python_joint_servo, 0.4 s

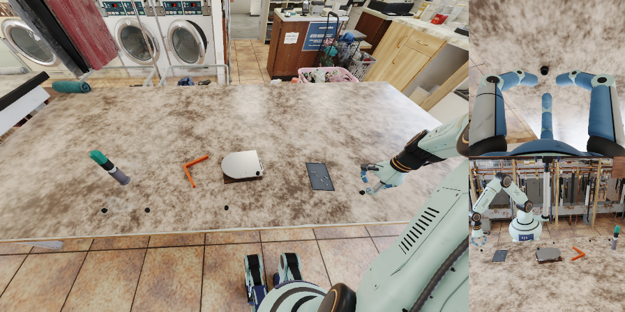R joints 46 28 99 12 46 -10, 334 -365 52, 0 1 -100, 72 -70 -1, 32, tips 0 -24 133, 21 12 132, -21 12 132. Torso joints 155. Base. Camera 57 207 639, 62 -3 -78, -4 -100 0
arm.servo_j([0.806, 0.491, 1.729, 0.206, 0.794, -0.174])
arm.gripper.move(0.032)
arm.move_thumb(0.000, -0.024, 0.133)
arm.move_index(0.021, 0.012, 0.132)
arm.move_middle(-0.021, 0.012, 0.132)
torso.move(0.155)
base.move(0.000, 0.000, 0.000)

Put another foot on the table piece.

arm.servo_j([0.810, 0.498, 1.726, 0.204, 0.787, -0.179])
arm.move_thumb(0.000, -0.024, 0.132)
